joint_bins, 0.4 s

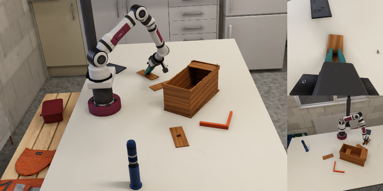R joints -37 51 105 47 56 -161, 209 356 25, -43 49 -76, 76 65 -1, 17. Camera 363 -1603 975, -8 87 -49, 100 5 -8

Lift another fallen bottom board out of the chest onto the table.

128 131 128 132 128 123 50
